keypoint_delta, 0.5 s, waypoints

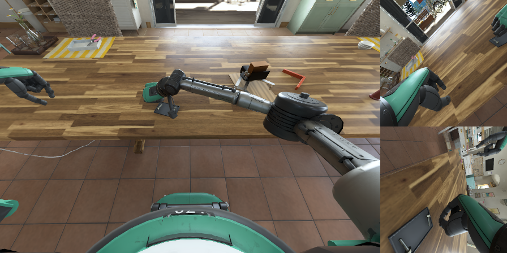R -158 439 427, -4 84 54, -100 1 -9, 0, tips 16 42 121, 17 52 122, 7 43 68, -10 40 60, -20 39 55. L -494 313 319, -1 100 0, -15 0 -99, 9, tips 15 -30 125, 15 -64 126, 6 -44 74, -10 -40 66, -21 -39 60. Base. Head -1 49. Camera 506, 0 84 54, 100 0 0

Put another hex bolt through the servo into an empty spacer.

R494528498507498504492498503t499488504i498511504m500500506r500500505l499500505 L501500500499500501499500501t500501500i500500500m500500500r500500500l500500500 B500500500
